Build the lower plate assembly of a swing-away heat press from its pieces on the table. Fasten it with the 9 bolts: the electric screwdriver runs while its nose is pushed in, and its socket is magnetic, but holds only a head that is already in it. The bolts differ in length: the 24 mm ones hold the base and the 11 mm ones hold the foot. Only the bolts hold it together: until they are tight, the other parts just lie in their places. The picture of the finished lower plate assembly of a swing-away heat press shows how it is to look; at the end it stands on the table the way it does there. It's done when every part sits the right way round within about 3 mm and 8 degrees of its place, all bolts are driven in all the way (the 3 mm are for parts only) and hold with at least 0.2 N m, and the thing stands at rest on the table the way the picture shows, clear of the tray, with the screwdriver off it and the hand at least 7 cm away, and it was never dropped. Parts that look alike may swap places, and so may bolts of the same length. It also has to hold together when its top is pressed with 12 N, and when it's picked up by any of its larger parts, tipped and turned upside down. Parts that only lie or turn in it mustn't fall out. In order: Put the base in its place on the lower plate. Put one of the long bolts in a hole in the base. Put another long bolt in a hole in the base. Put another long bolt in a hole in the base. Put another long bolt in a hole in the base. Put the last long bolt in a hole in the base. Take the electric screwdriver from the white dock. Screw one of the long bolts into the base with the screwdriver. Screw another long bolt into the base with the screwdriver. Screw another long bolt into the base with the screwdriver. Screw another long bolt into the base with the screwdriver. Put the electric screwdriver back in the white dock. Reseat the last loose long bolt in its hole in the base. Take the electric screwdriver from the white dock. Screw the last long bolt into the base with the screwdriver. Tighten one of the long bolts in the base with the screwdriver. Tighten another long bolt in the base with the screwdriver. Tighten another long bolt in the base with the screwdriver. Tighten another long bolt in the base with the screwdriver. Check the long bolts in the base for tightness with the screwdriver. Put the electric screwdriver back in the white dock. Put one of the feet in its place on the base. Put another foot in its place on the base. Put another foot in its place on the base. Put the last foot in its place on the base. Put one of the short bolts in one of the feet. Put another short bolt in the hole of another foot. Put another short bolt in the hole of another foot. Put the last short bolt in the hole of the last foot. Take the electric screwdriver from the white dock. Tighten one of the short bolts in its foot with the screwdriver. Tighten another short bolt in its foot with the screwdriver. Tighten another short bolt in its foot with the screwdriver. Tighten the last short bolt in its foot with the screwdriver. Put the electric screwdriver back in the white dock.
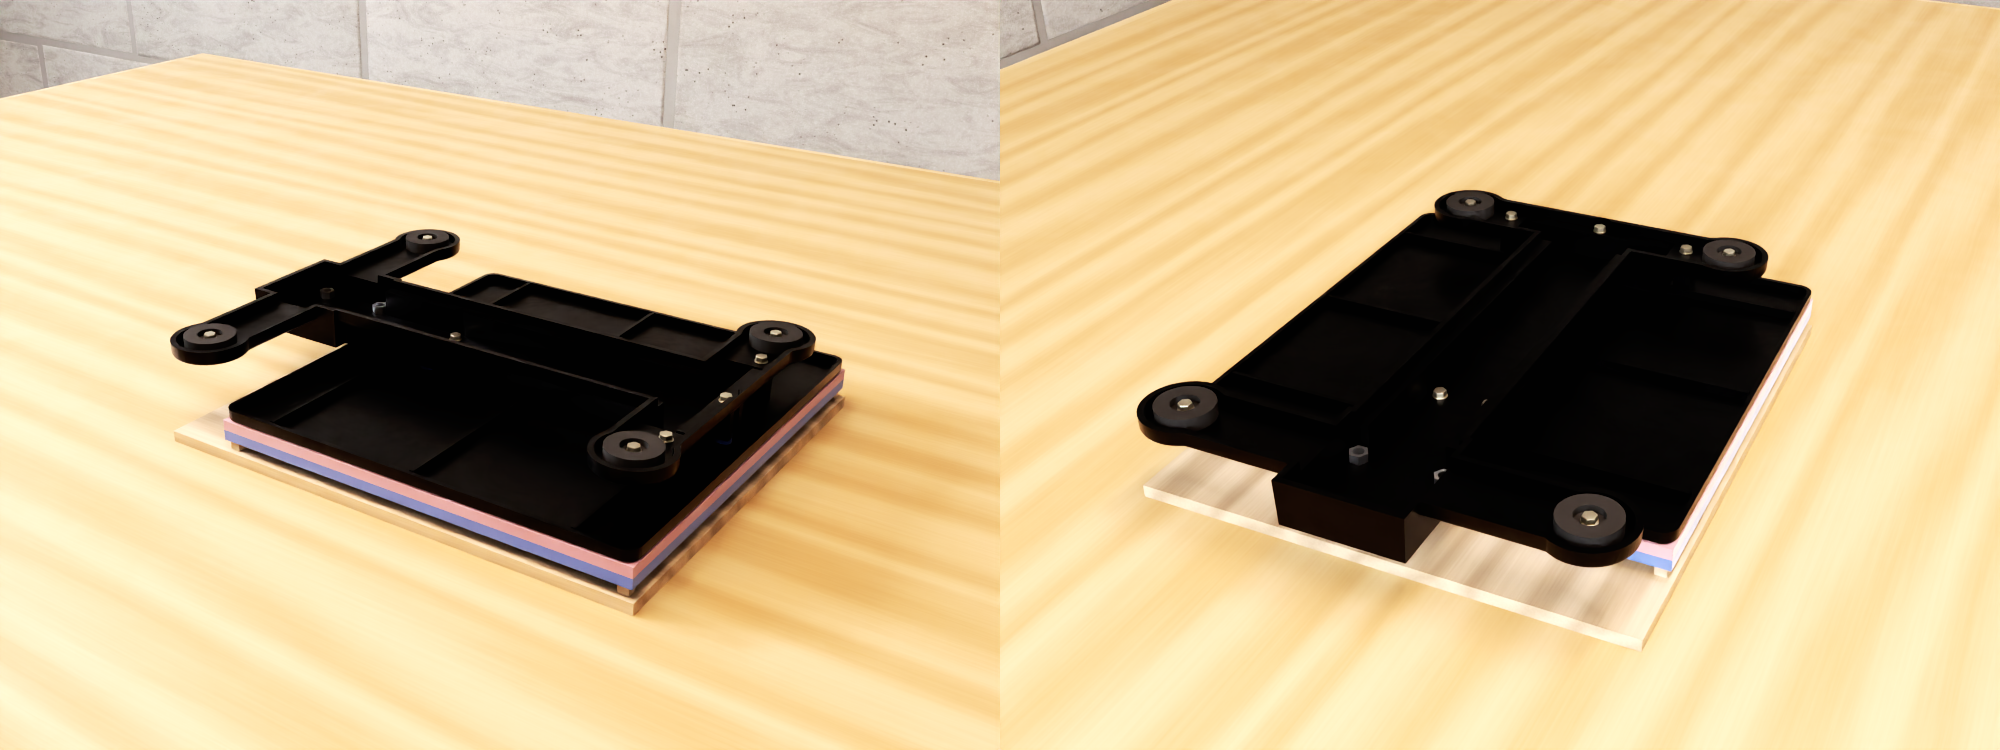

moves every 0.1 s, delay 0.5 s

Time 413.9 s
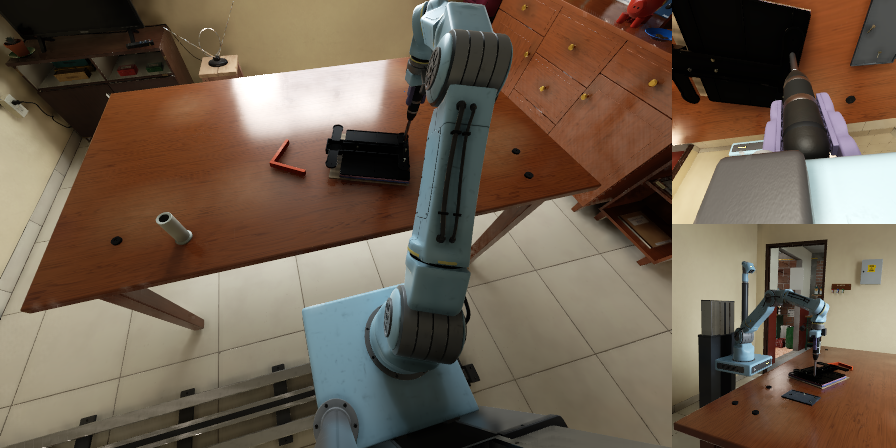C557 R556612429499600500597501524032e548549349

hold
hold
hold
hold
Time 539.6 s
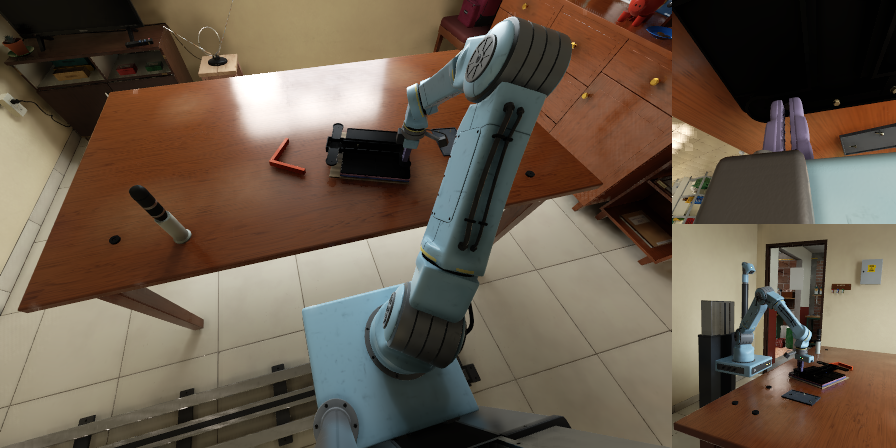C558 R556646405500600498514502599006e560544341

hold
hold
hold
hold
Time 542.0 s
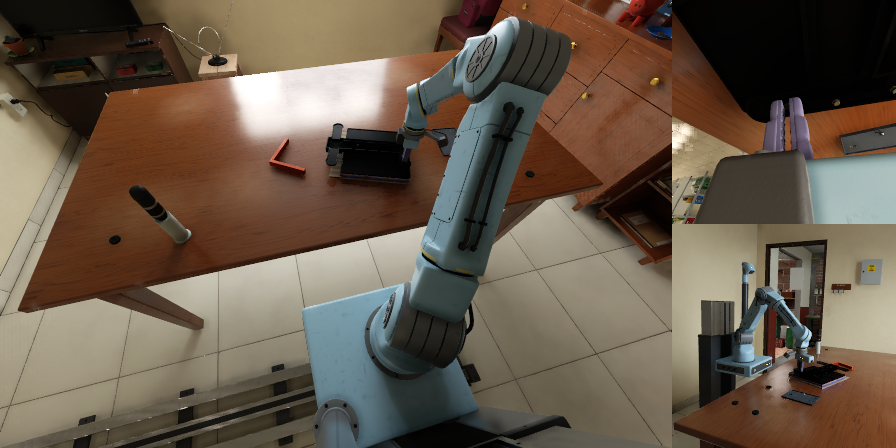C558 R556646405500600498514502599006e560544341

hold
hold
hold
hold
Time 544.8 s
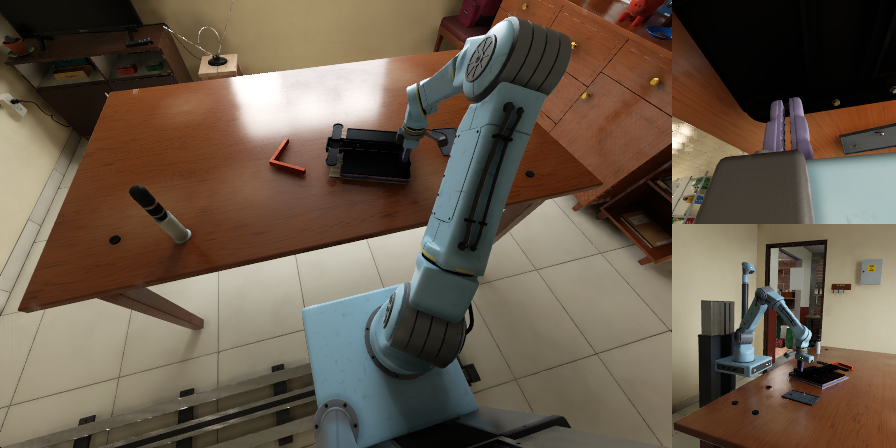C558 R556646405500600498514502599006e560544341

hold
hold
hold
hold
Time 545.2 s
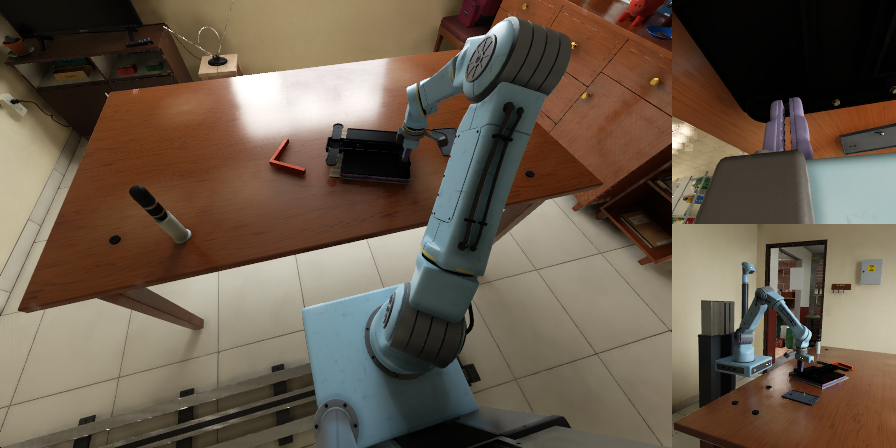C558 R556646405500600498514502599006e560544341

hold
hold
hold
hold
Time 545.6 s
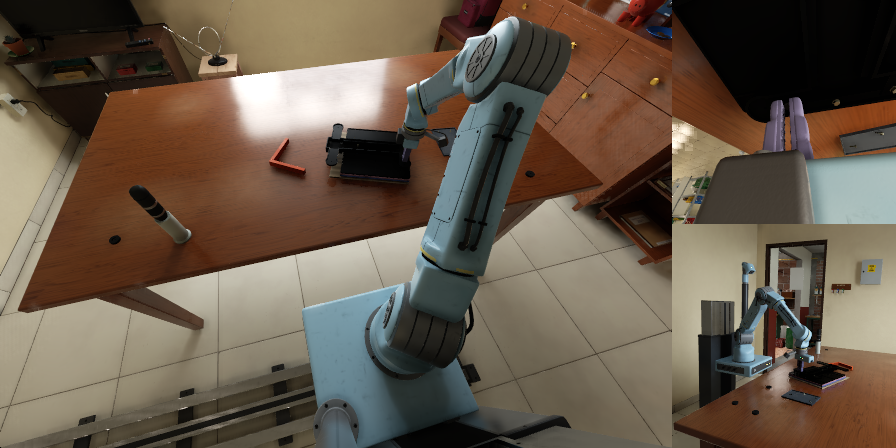C558 R556646405500600498514502599006e560544341

hold
hold
hold
hold
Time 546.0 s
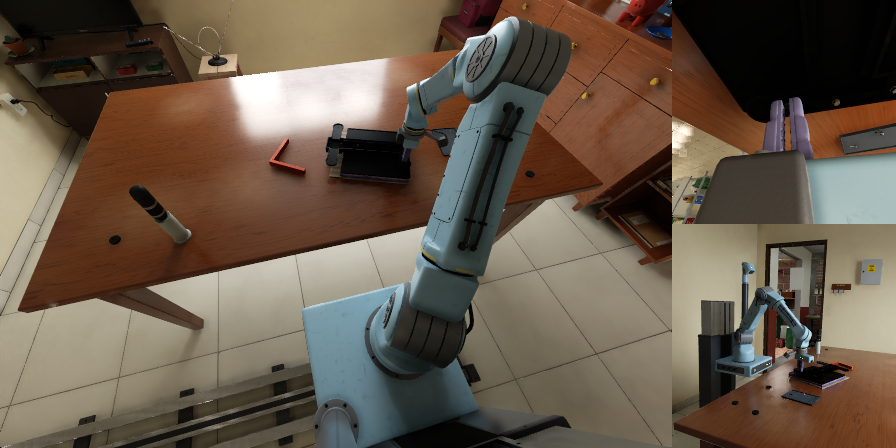C558 R556646405500600498514502599006e560544341

hold
hold
hold
hold
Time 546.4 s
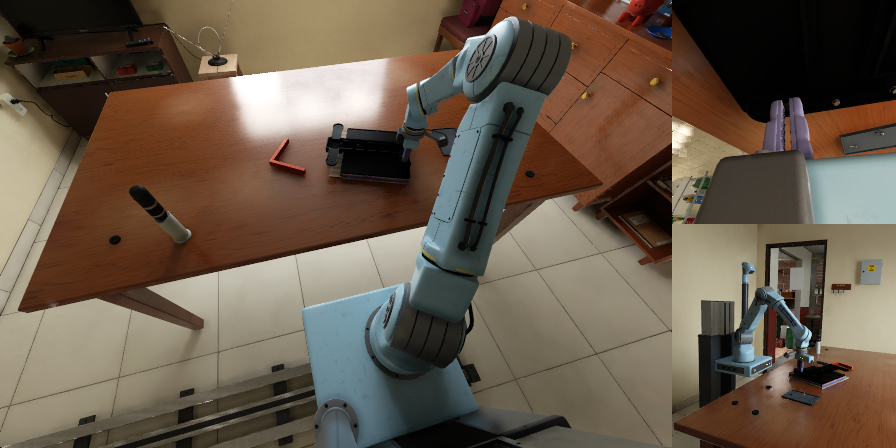C558 R556646405500600498514502599006e560544341

hold
hold
hold
hold
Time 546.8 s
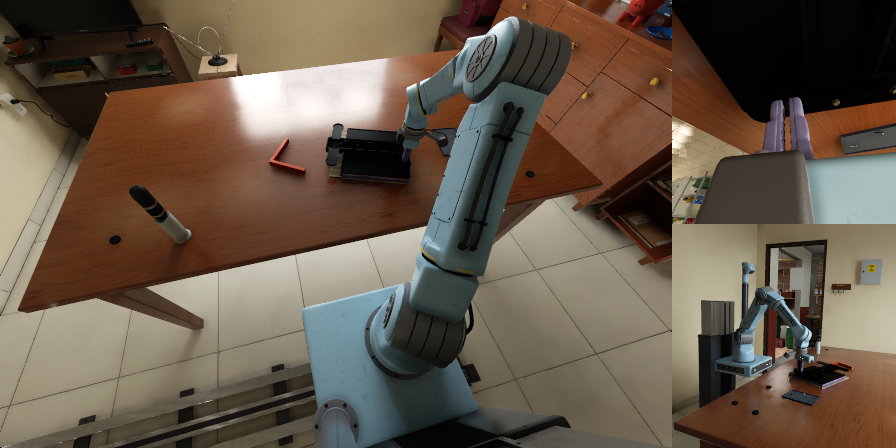C558 R556646405500600498514502599006e560544341

hold
hold
hold
hold
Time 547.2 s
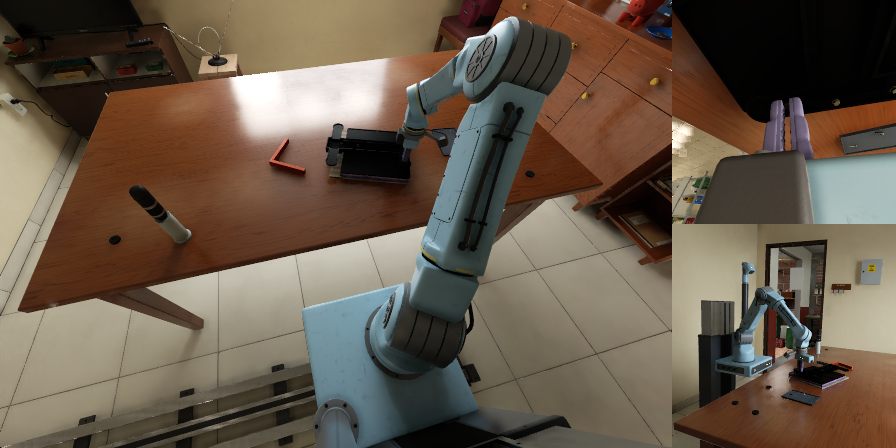C558 R556646405500600498514502599006e560544341

hold
hold
hold
hold
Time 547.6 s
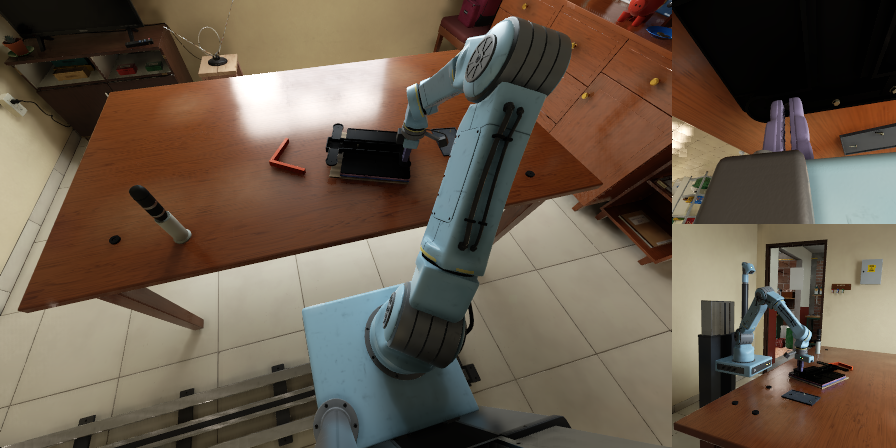C558 R556646405500600498514502599006e560544341

hold
hold
hold
hold
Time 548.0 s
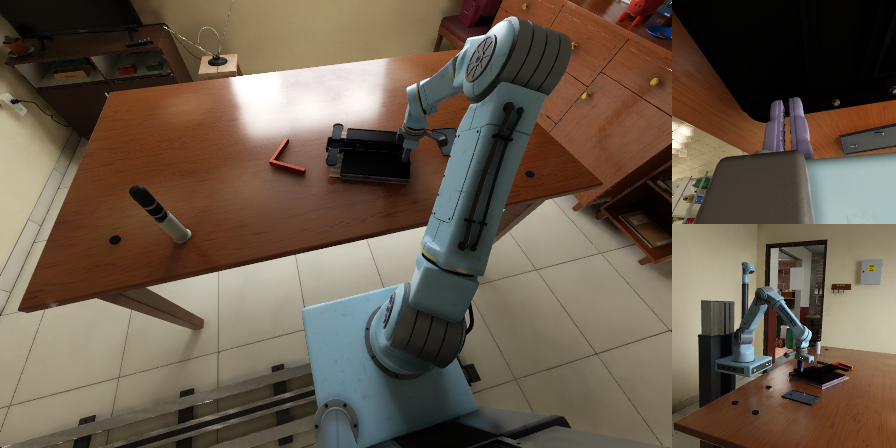C558 R556646405500600498514502599006e560544341

hold
hold
hold
hold
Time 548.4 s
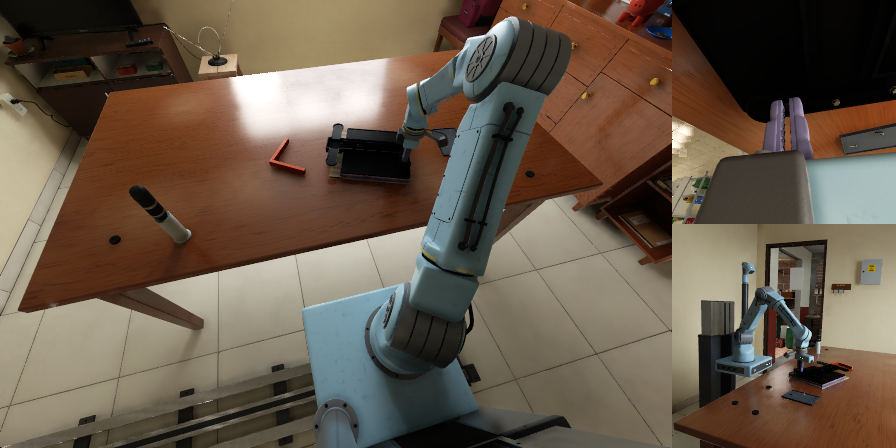C558 R556646405500600498514502599006e560544341

hold
hold
hold
R500501501
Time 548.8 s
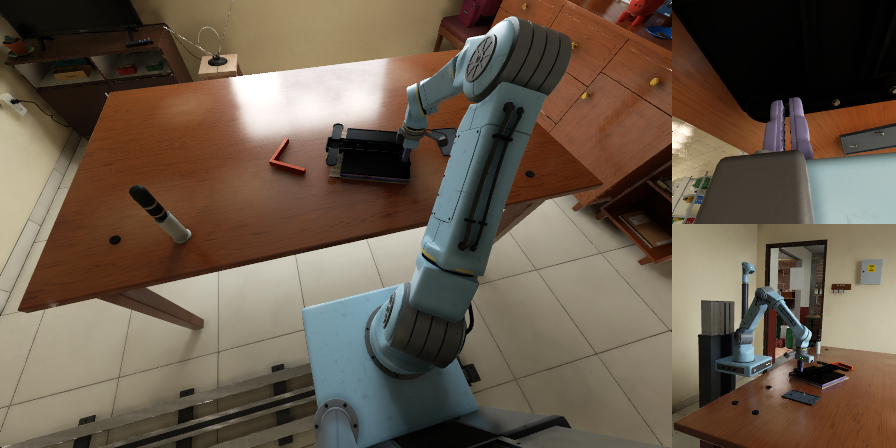C558 R556646405500600498514502599006e560544341

R499500501
hold
R499499501
R499499501
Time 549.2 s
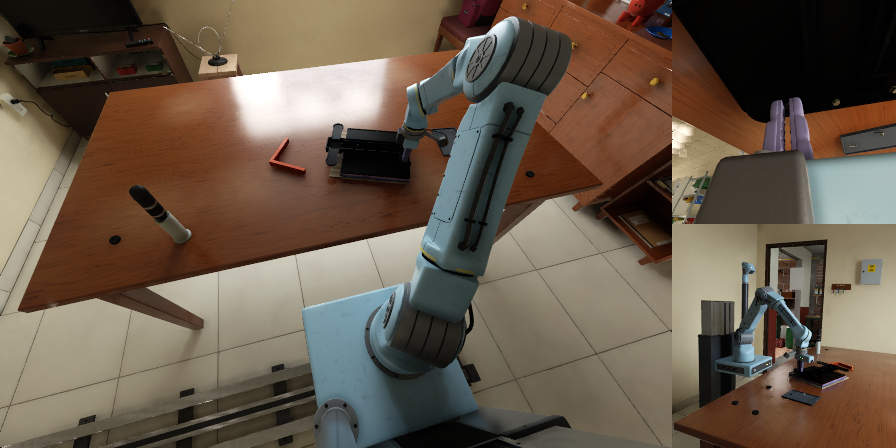C558 R556646405500600498514502599006e560544341

R499498501
hold
R498498501
R498497501
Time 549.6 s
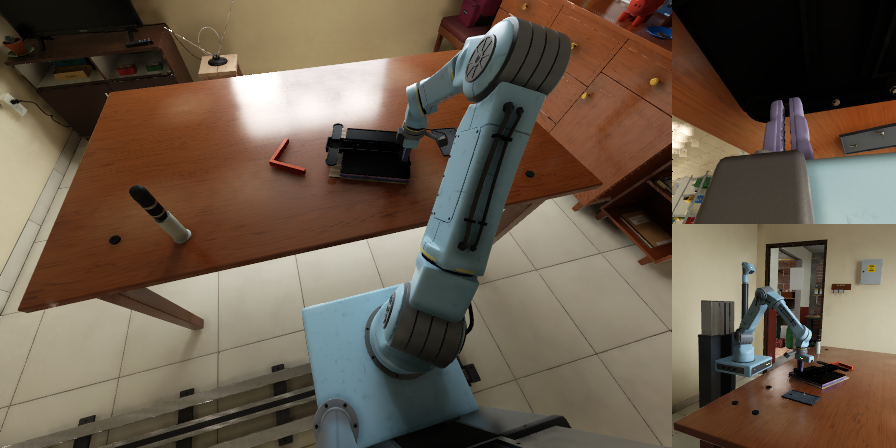C558 R556645405500600497514503599006e560544341

hold
R498496501
hold
hold
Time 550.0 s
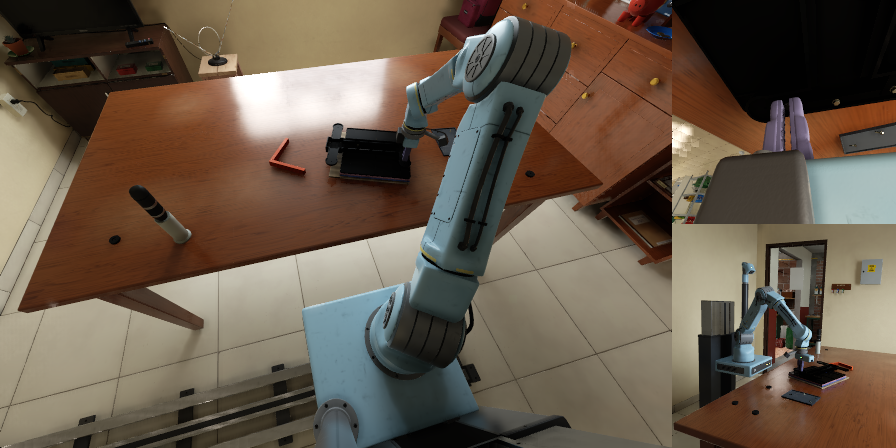C558 R556645405500600497514503599006e560544341

hold
hold
hold
hold
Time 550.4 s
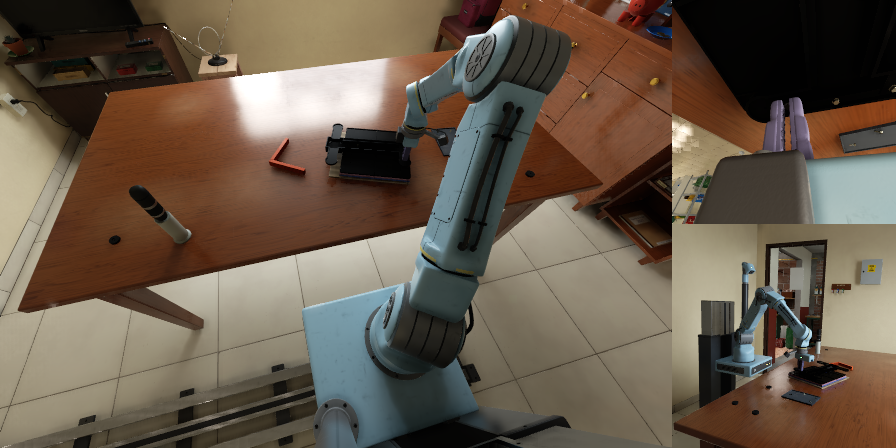C558 R556644405500600497514503599006e560544341

hold
hold
hold
hold
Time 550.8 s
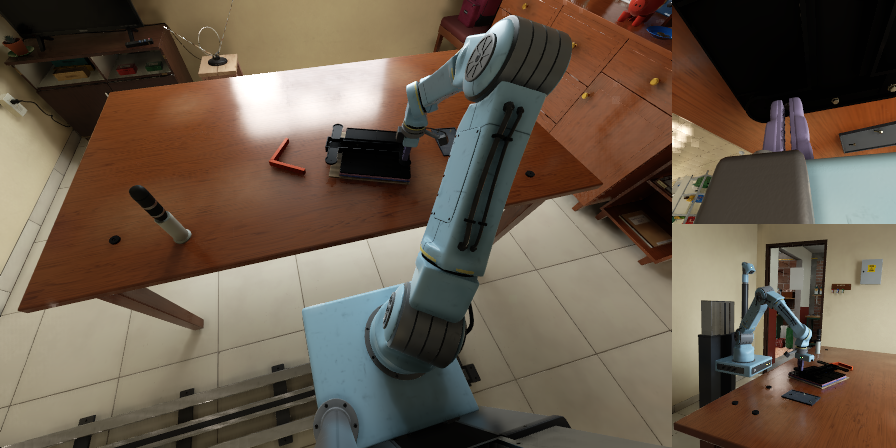C558 R556644405500600497514503599006e560544341

hold
hold
hold
hold
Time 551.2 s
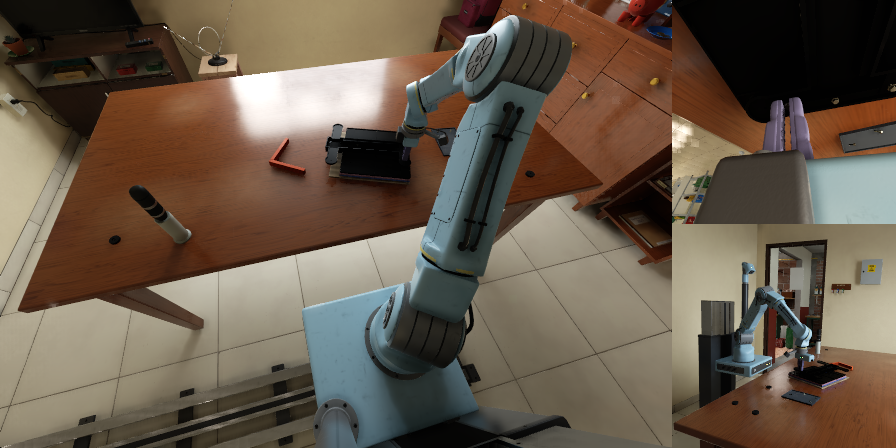C558 R556644405500600497514503599006e560544341

hold
hold
hold
hold
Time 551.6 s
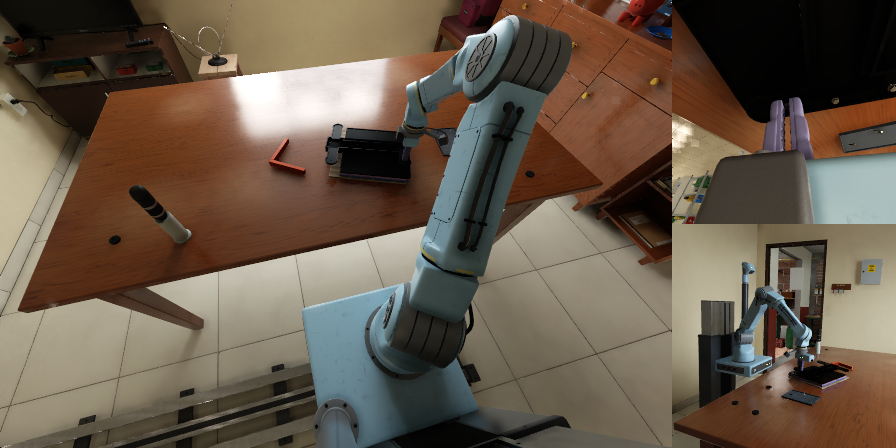C558 R556644405500600497514503599006e560544341

hold
hold
hold
hold
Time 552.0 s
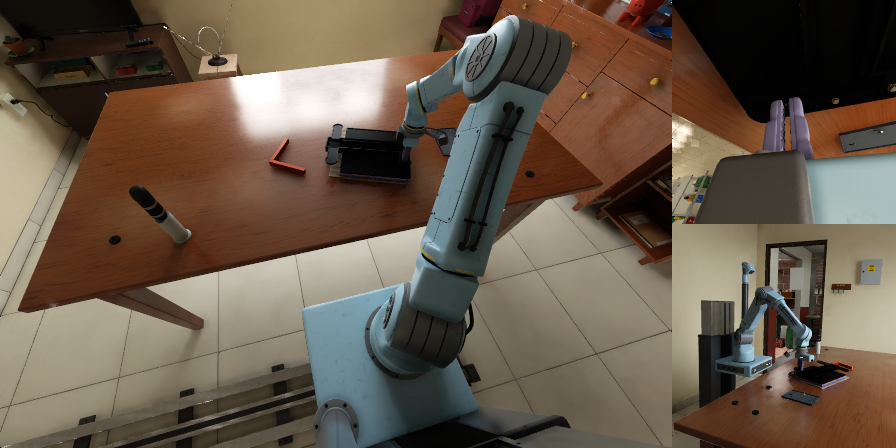C558 R556644405500600497514503599006e560544341

hold
hold
hold
hold
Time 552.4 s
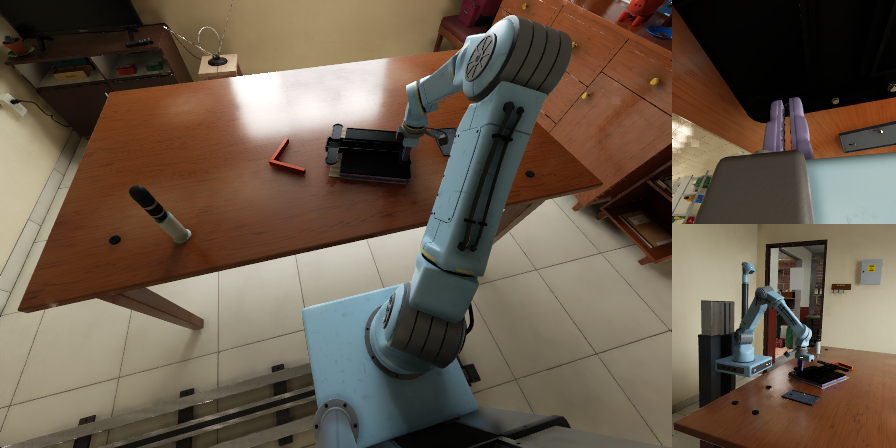C558 R556644405500600497514503599006e560544341

hold
hold
hold
hold
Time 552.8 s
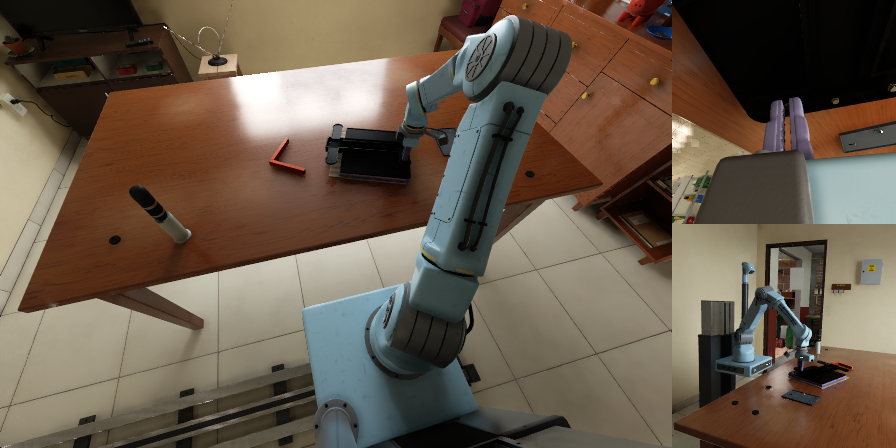C558 R556644405500600497514503599006e560544341

hold
hold
hold
hold
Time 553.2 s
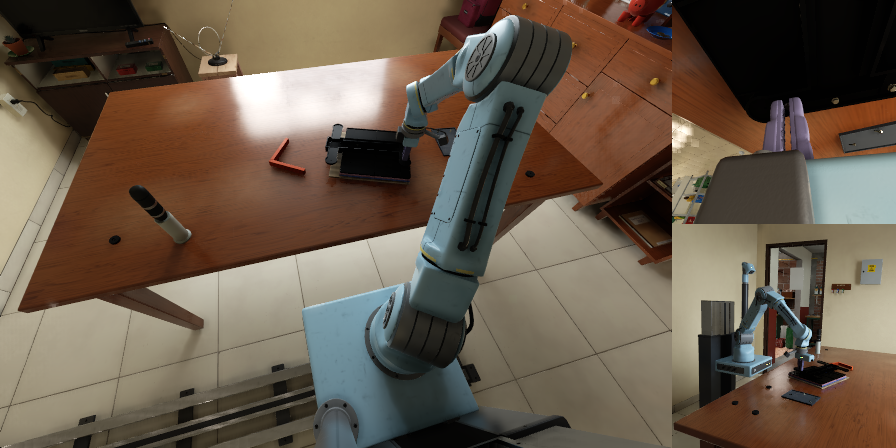C558 R556644405500600497514503599006e560544341

hold
hold
hold
hold
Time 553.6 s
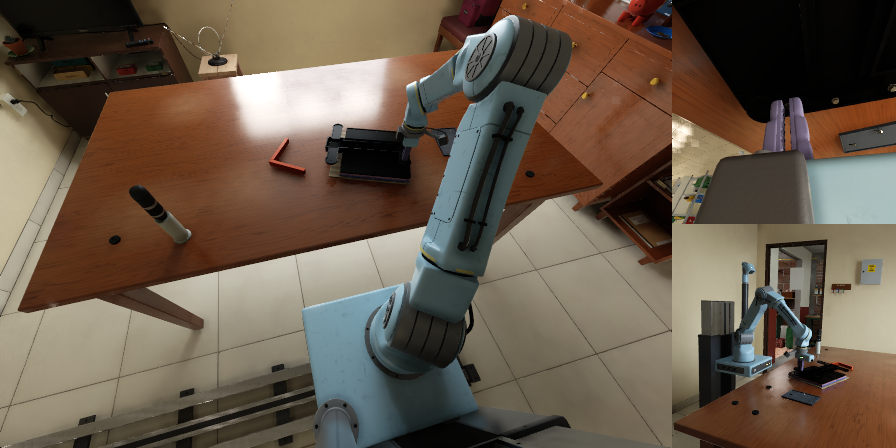C558 R556644405500600497514503599006e560544341

hold
hold
hold
hold
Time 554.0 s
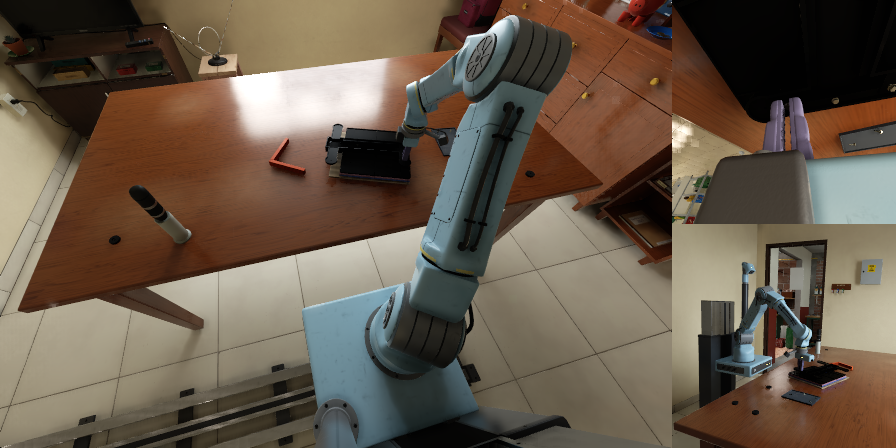C558 R556644405500600497514503599006e560544341

hold
hold
hold
hold
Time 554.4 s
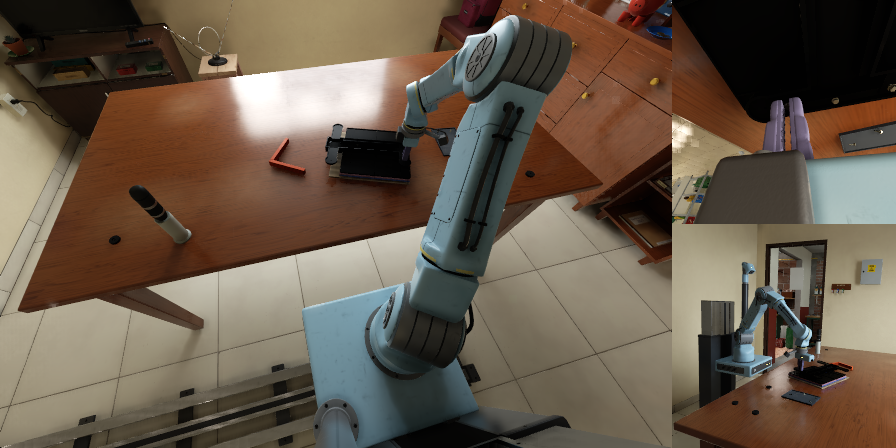C558 R556644405500600497514503599006e560544341

hold
hold
hold
hold
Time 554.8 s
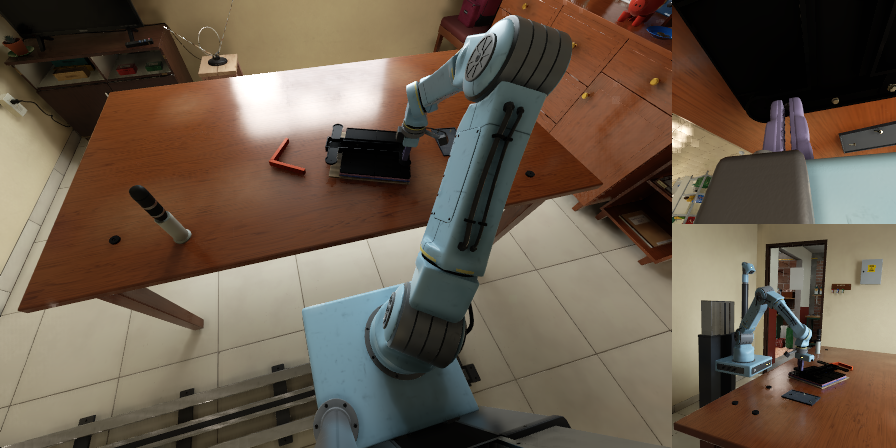C558 R556644405500600497514503599006e560544341

hold
hold
hold
hold
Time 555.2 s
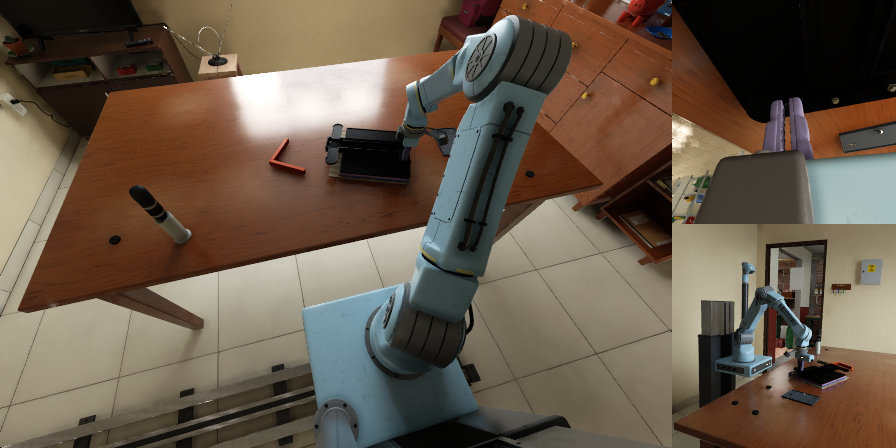C558 R556644405500600497514503599006e560544341

hold
hold
hold
hold
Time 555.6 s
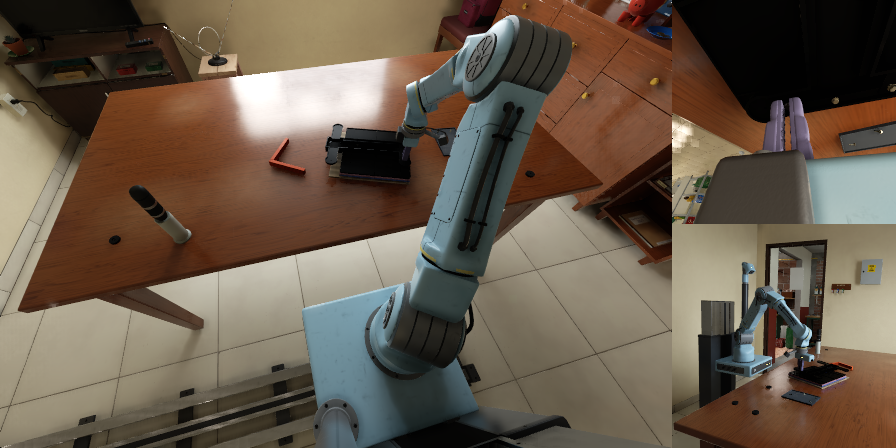C558 R556644405500600497514503599006e560544341

hold
hold
hold
hold
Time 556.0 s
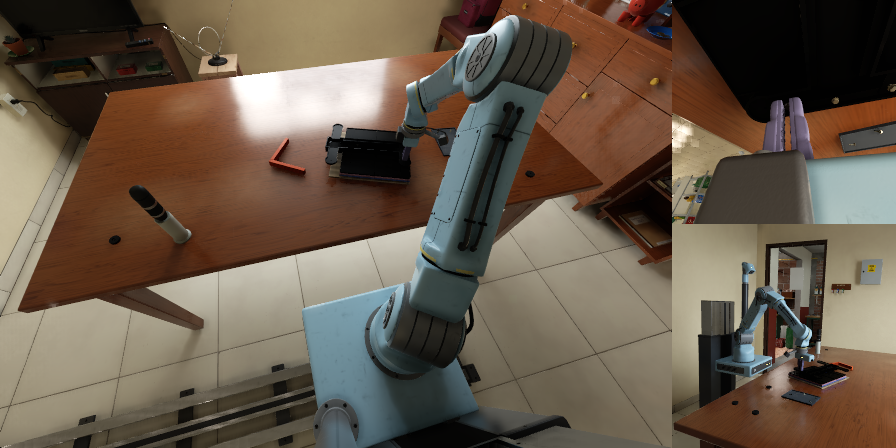C558 R556644405500600497514503599006e560544341

hold
hold
R498499501500499502500
R498499500501499503500
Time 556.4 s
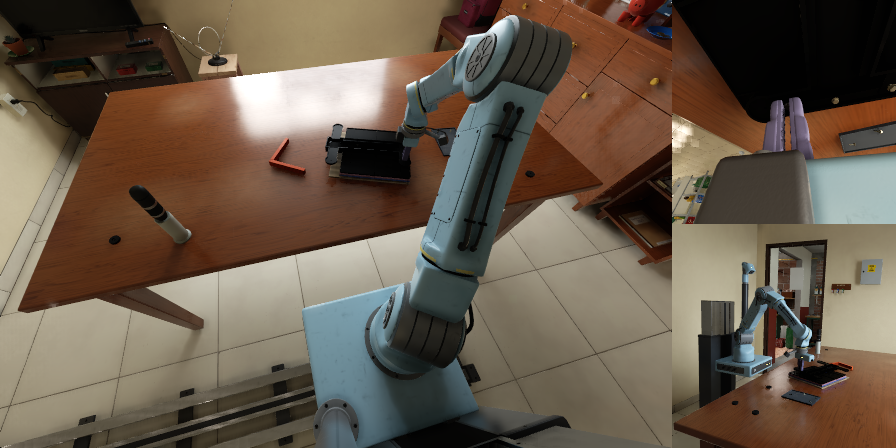C558 R556644405500600497514503599006e560544341

R499499500501500504500
R499499500501500505500
R499499500501500506500
R499499500501500505500
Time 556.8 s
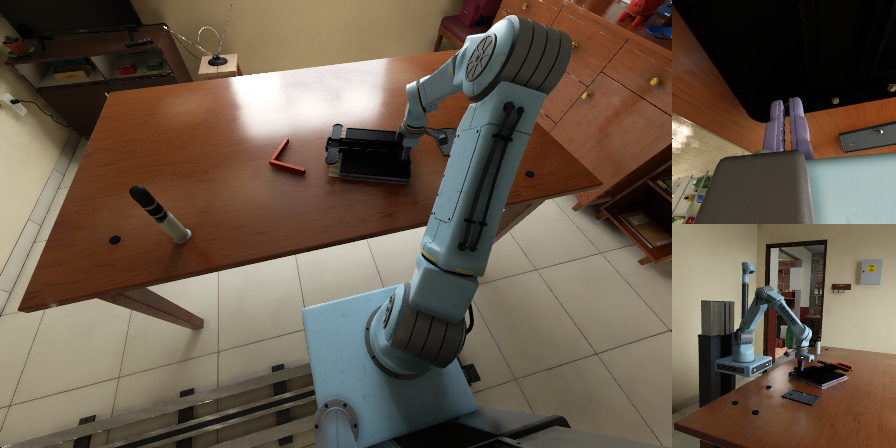C558 R556644405499600497514503599006e560544341

R499499500500500505500
R500499500500500505500
R500499500501500505500
R500499500501500505500
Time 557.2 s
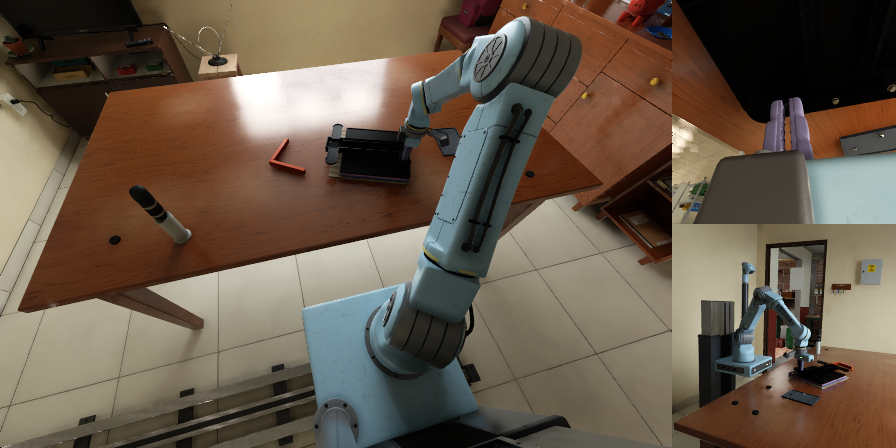C558 R556644405493600499513502599006e564544340

R500499500501500505500
R501500500501501505500
hold
R501500500500500502500
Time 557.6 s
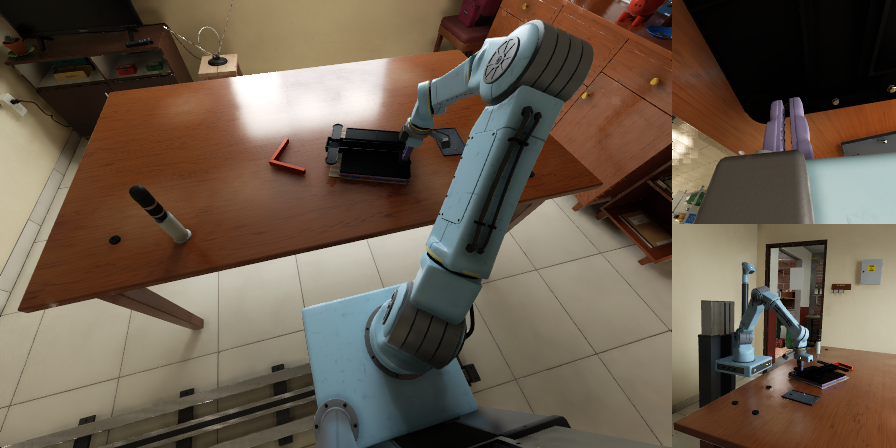C558 R556644405485599500513502599006e567545339

hold
hold
hold
hold
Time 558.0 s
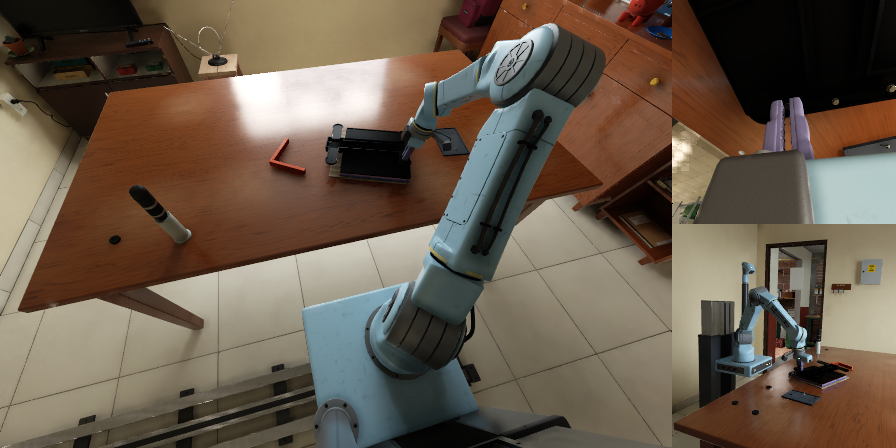C558 R556644405480598501514502599006e571546338

hold
hold
hold
hold
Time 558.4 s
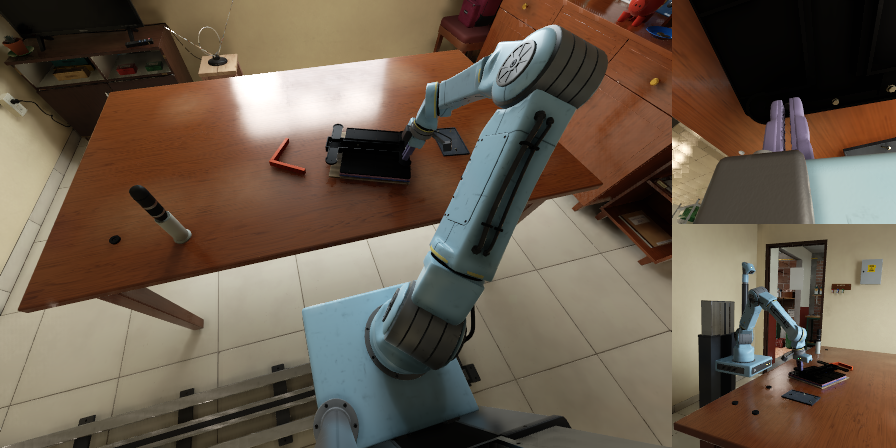C558 R556644405479598500513502599006e571546338

hold
hold
hold
hold
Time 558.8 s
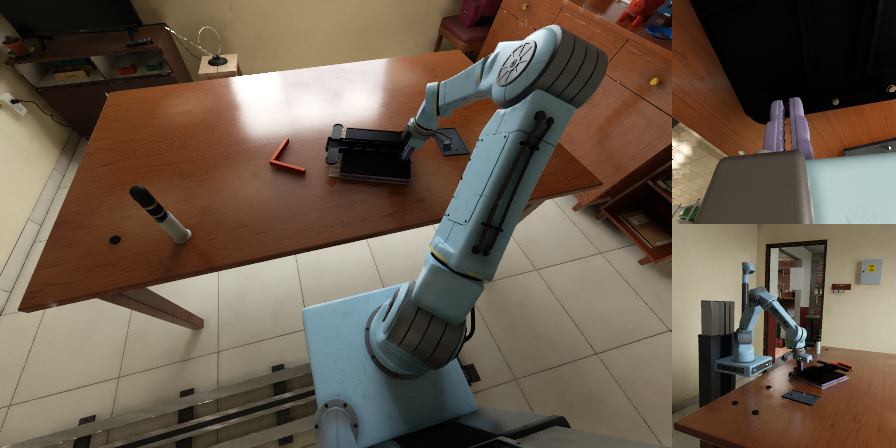C558 R556644405479598500513502599006e571546338

hold
hold
hold
hold
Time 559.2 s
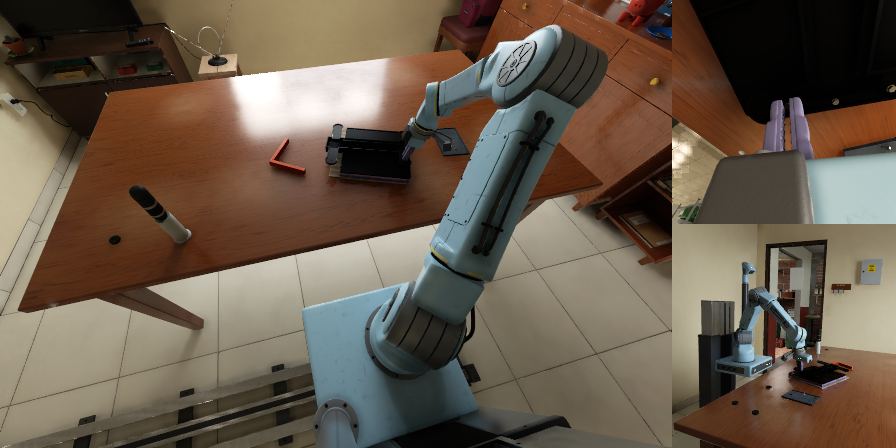C558 R556644405479598500513502599006e571546338

hold
hold
hold
hold
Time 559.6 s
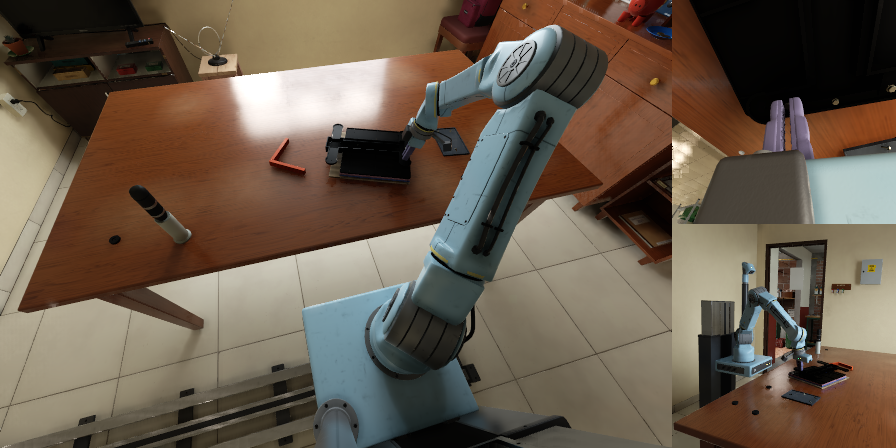C558 R556644405479598501513502599006e572546338

hold
hold
hold
hold
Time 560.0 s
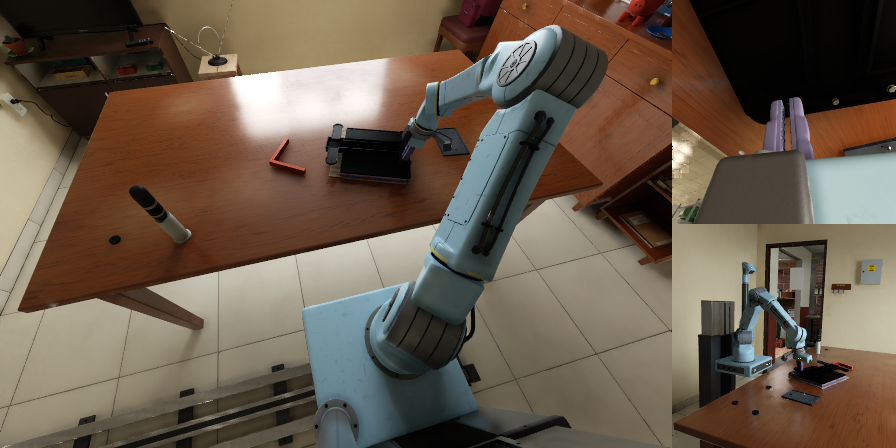C558 R556644405479598501513502599006e572546338

hold
hold
hold
hold
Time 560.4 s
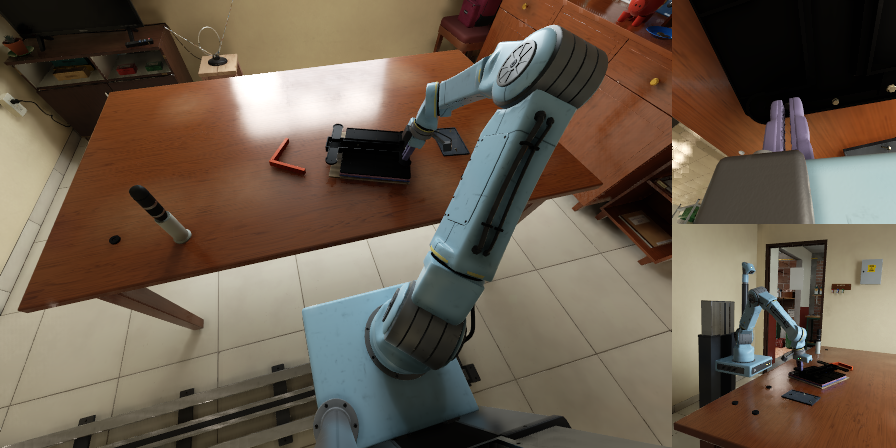C558 R556644405479598501513502599006e572546338

hold
hold
hold
hold
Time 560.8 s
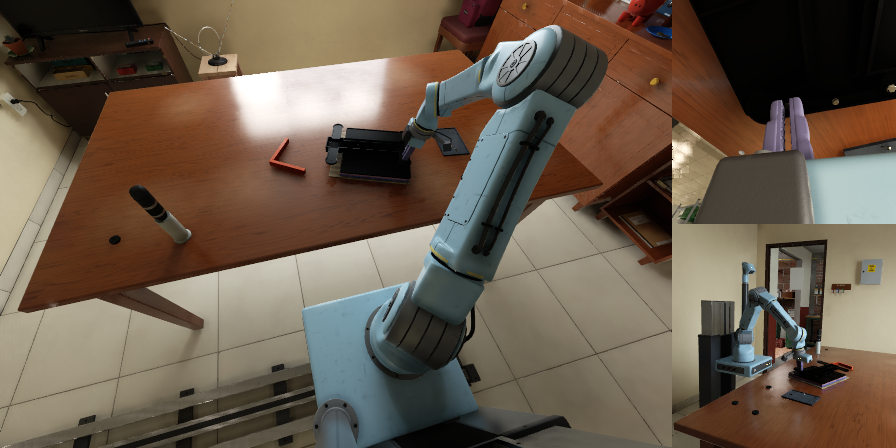C558 R556644405479598501513502599006e572546338

hold
hold
hold
hold
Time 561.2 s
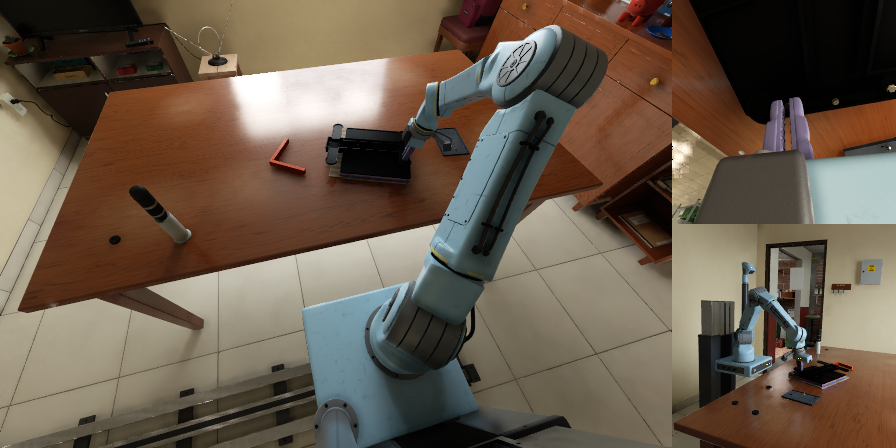C558 R556644405479598501513502599006e572546338

hold
hold
hold
hold
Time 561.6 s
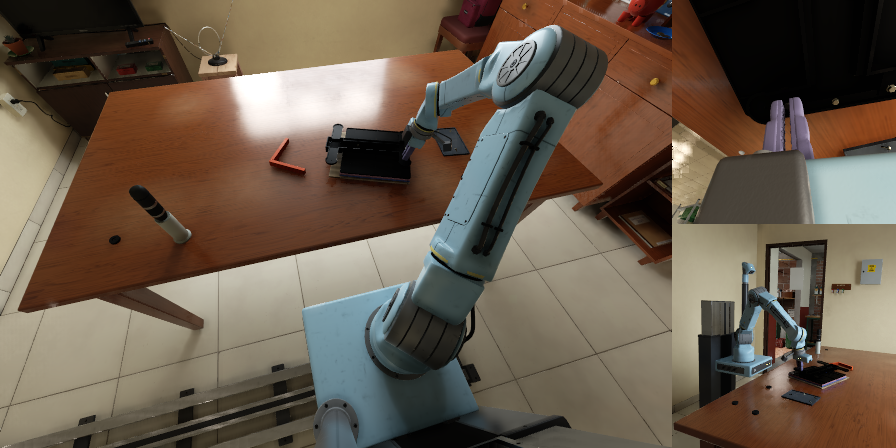C558 R556644405479598501513502599006e572546338

hold
hold
hold
hold
